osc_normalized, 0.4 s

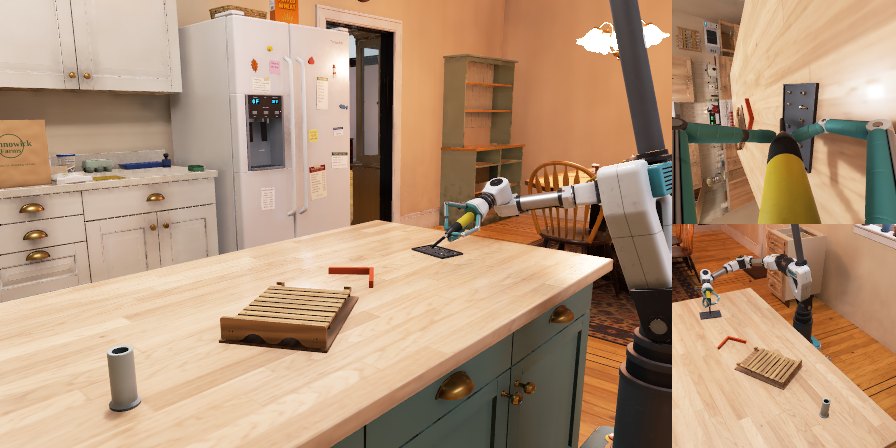R 706 -188 46, 21 85 -49, -55 -31 -78, 21, tips 0 -17 165, 15 8 165, -15 8 165. Base. Camera -247 1277 446, 69 -69 -20, -71 -71 -1

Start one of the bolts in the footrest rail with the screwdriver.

[0.004, 0.002, 0.252, 0.000, 0.000, 0.000, 0.93, 0.000, 0.000, 0.000, 0.000, 0.000, 0.000, 0.000, 0.000, 0.000, 0.000, 0.000, 0.000]
